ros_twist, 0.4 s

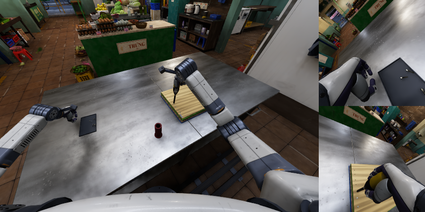R 646 -102 181, 2 5 -100, 98 -17 2, 27, tips 16 24 124, 24 65 125, 6 67 125, -10 43 56, -22 42 51. L 532 545 26, 0 0 -100, -93 -37 0, 3, tips 18 -34 106, 18 -60 108, 6 -44 74, -10 -41 66, -22 -39 60. Base. Head 0 48. Camera 129 0 599, 67 0 -74, 0 -100 0

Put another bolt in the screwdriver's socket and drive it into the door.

right_twist: {linear: {x: -0.001, y: 0.002, z: -0.005}, angular: {x: 0.00, y: 0.00, z: 0.00}}
right_gripper: {position: 0.012}
right_thumb: {thumb_x: 0.000, thumb_y: 0.000, thumb_z: 0.000}
right_index: {index_x: 0.000, index_y: 0.000, index_z: 0.000}
right_middle: {middle_x: 0.000, middle_y: 0.000, middle_z: 0.000}
right_ring: {ring_x: 0.000, ring_y: 0.000, ring_z: 0.000}
right_little: {little_x: 0.000, little_y: 0.000, little_z: 0.000}
left_twist: {linear: {x: 0.000, y: 0.000, z: 0.000}, angular: {x: 0.00, y: 0.00, z: 0.00}}
left_gripper: {position: 0.003}
left_thumb: {thumb_x: 0.000, thumb_y: 0.000, thumb_z: 0.000}
left_index: {index_x: 0.000, index_y: 0.000, index_z: 0.000}
left_middle: {middle_x: 0.000, middle_y: 0.000, middle_z: 0.000}
left_ring: {ring_x: 0.000, ring_y: 0.000, ring_z: 0.000}
left_little: {little_x: 0.000, little_y: 0.000, little_z: 0.000}
cmd_vel: {linear: {x: 0.000, y: 0.000}, angular: {z: 0.000}}
head: {pan: 0.00, tilt: 0.00}
